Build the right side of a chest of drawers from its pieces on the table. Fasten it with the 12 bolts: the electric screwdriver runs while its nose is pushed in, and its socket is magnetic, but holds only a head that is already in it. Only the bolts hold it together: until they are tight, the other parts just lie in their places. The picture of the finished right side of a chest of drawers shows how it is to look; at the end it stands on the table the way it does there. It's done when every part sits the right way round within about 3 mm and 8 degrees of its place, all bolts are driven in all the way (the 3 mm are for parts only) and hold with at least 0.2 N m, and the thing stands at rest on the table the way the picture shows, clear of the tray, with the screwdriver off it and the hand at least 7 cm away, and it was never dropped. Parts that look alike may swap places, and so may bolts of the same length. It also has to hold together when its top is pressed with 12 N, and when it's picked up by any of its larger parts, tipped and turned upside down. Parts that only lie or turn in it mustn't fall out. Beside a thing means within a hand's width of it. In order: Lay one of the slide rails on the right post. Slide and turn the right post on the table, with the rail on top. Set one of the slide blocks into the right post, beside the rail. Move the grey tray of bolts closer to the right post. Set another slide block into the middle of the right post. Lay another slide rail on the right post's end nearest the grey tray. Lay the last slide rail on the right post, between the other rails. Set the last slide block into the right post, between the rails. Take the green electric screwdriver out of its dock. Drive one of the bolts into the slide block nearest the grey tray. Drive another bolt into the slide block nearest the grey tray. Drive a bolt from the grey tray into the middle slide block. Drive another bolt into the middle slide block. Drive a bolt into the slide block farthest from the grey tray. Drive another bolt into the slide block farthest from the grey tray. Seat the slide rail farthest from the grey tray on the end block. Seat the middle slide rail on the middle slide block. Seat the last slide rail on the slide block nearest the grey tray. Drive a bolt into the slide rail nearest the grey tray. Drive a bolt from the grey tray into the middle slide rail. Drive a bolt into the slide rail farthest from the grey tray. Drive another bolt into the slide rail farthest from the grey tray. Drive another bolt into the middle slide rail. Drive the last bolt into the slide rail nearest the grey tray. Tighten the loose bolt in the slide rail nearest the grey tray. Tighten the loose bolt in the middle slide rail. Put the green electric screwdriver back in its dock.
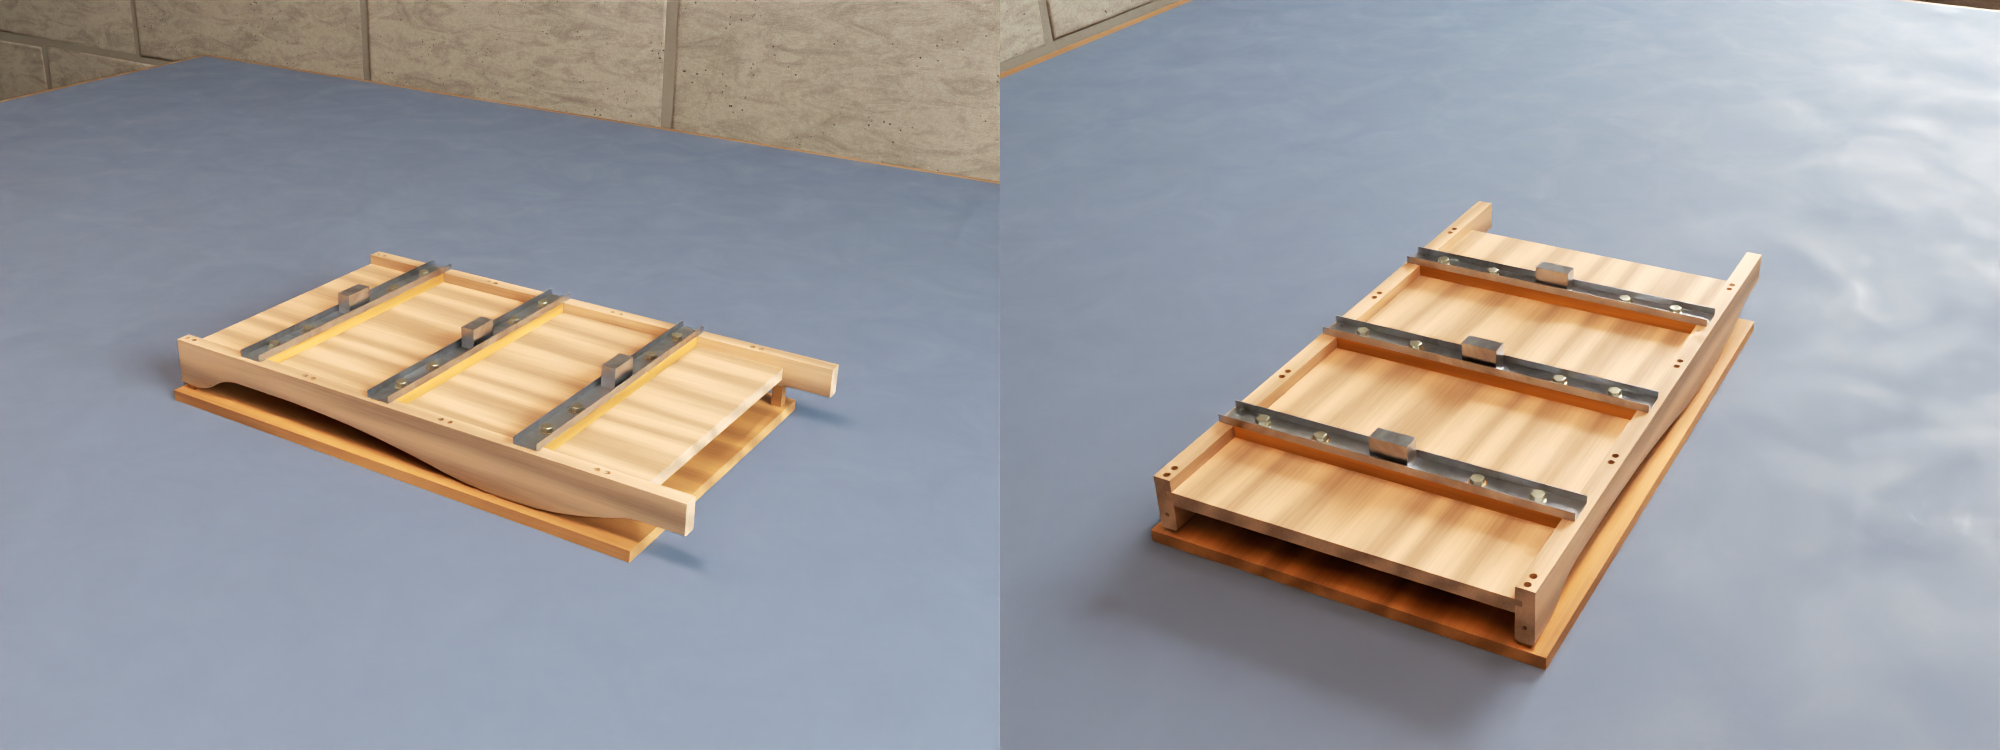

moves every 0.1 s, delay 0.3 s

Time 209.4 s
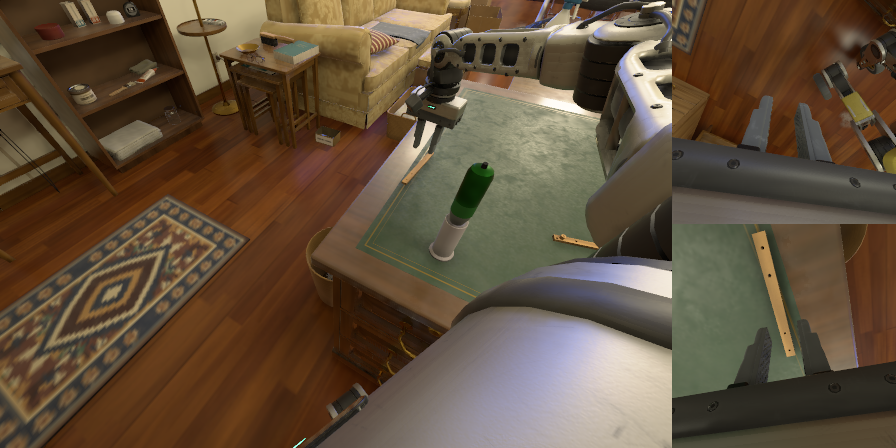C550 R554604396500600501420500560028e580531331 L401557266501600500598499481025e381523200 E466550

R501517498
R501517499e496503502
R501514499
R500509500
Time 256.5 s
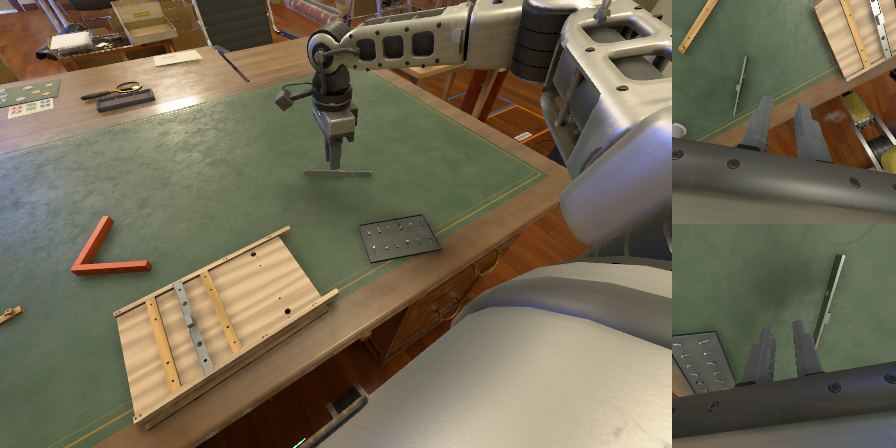C551 R500595372500600500470500595020e561525337 L401555266501600500598499482025e381524201 E466550

R512510519501514500500
R508514514500510500500
R506516509500505500500
R503514504500502500500
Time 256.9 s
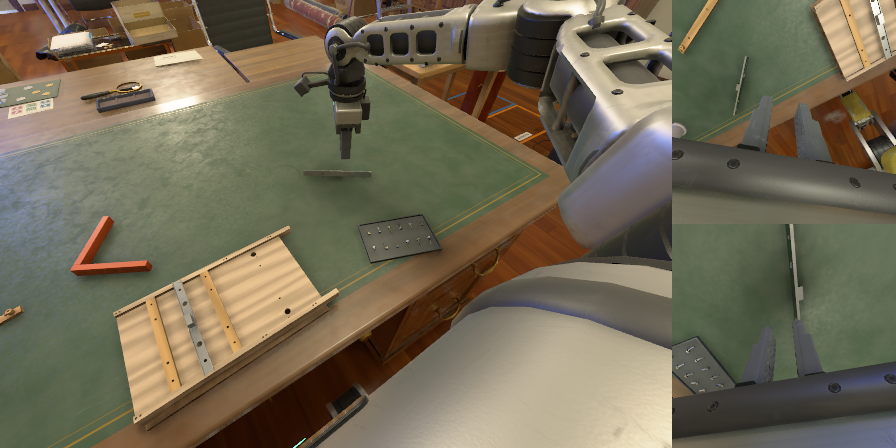C550 R506597382500600500495500600020e561527337 L401555266501600500598499482025e381524201 E466550

R501511501
R500506500
R500503500
hold
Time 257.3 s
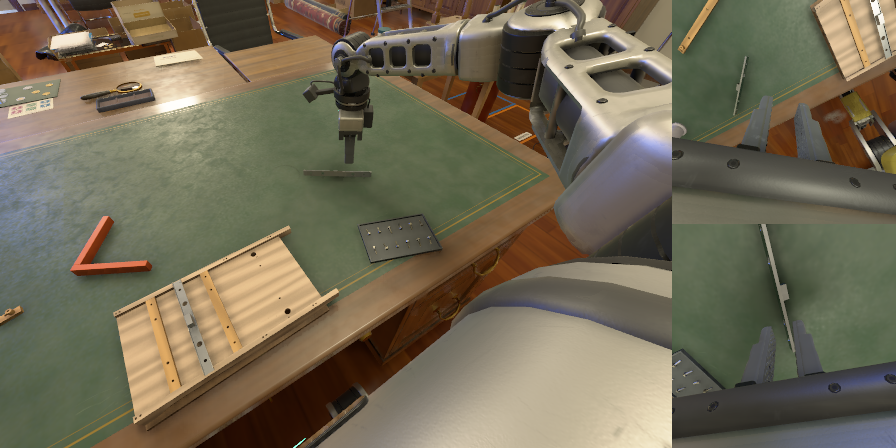C550 R508604385500600500503500600020e559530337 L401555266501600500598498482025e381524201 E466550

hold
hold
hold
hold
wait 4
